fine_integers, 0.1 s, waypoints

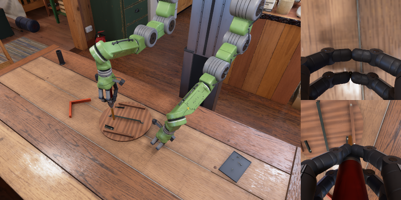R 585 -200 1015, 0 2 -100, 97 24 1, 0, tips 20 -5 145, 18 6 145, -18 8 145, -18 -11 146. L 525 44 780, 2 -32 -95, -99 10 -5, 0, tips 19 7 130, 18 -6 130, -18 -8 131, -18 8 131. Base. Camera 1109 389 1710, -61 -41 -68, -56 83 0
58500,-20007,101516,-19255,-24727,-277,0,1960,-525,14535,1842,627,14521,-1842,824,14535,-1842,-1067,14577,52461,4357,78024,19439,-21657,3788,0,1883,728,12977,1842,-583,12955,-1842,-830,13091,-1842,802,13080,0,0,0

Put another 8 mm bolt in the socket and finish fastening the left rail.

58494,-19957,101618,-19264,-24737,-267,0,1802,343,14132,1842,-673,13886,-1842,-508,13864,-1842,347,13927,49498,5829,78678,19244,-17425,7587,0,1883,589,12901,1842,-361,12817,-1842,-345,12851,-1842,335,12781,-4,6,-1
